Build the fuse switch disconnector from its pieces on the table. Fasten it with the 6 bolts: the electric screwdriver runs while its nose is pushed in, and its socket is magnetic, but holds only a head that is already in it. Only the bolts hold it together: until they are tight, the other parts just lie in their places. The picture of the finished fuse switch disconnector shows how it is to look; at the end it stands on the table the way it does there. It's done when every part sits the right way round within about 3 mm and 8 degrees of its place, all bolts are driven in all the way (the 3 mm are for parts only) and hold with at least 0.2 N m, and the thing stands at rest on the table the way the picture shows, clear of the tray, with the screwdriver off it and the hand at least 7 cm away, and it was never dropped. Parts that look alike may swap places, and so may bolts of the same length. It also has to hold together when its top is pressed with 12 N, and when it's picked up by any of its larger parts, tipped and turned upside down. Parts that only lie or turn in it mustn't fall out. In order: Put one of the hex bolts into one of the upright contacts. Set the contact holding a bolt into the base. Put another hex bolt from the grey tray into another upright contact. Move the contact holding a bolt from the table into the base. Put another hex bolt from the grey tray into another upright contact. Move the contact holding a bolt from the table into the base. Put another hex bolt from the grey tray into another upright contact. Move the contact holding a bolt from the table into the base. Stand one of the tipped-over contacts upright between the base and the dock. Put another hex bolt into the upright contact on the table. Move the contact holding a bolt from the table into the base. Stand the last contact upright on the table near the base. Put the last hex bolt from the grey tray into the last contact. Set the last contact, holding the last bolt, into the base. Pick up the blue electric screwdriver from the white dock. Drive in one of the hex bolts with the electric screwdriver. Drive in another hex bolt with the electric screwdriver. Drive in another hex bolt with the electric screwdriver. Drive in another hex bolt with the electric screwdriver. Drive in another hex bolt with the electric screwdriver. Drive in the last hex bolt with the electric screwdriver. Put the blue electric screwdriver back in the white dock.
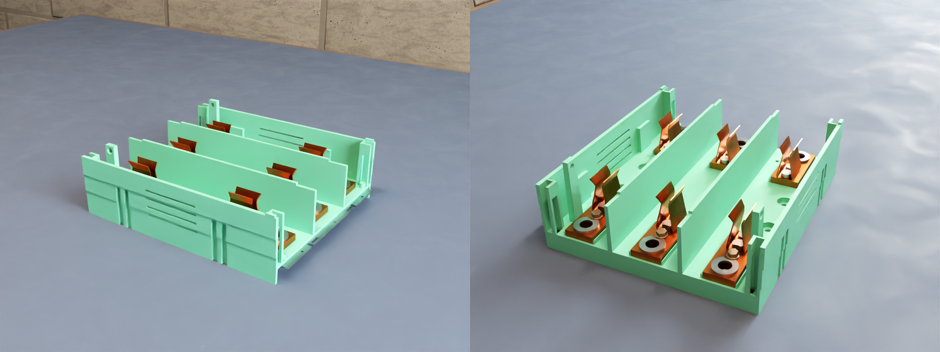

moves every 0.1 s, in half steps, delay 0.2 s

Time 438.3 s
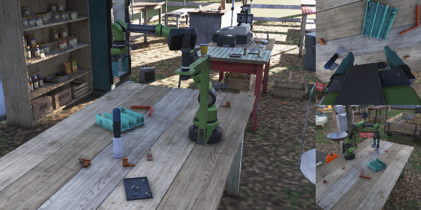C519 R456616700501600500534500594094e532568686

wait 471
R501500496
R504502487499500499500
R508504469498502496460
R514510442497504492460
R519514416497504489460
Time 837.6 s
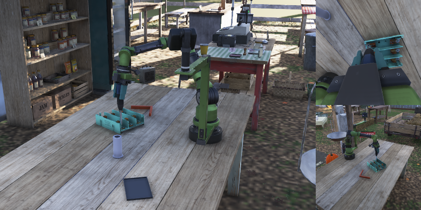C519 R453647697484597482427501568037e538580724

R499502501
R500502500
R500502500
hold
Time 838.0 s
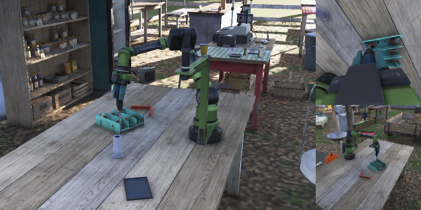C519 R452648698484597482427501568037e537581725

R499498499
R499500499
hold
R500502500
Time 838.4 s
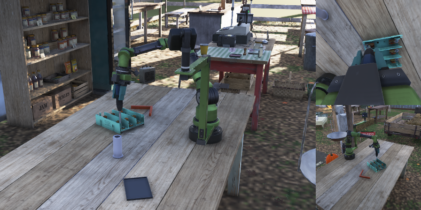C519 R452649698484597482427500568037e537581725

R501506501
R501510499
R500512500
R500510500e496510510
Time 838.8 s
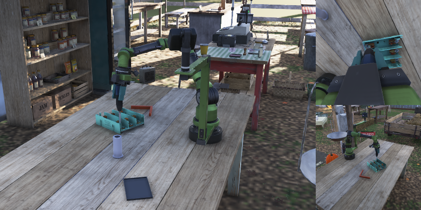C519 R452649698484597482427500568037e536581725

R500510500
hold
hold
hold
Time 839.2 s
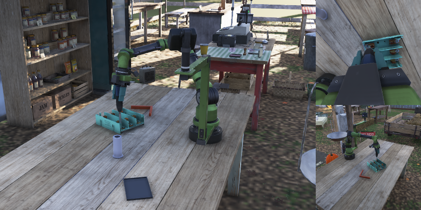C519 R452650698484597482427500568037e536582726

hold
hold
hold
hold
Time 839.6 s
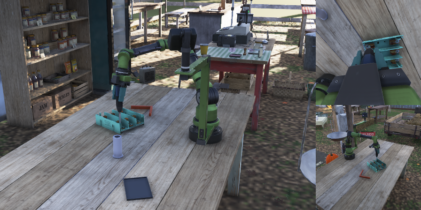C519 R452650698484597482427501568037e536582726

hold
R501506501
hold
hold
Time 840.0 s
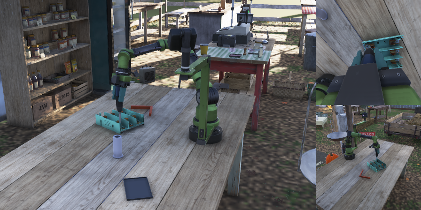C519 R452651698484597482427501568037e536582726

R500506500
hold
hold
hold
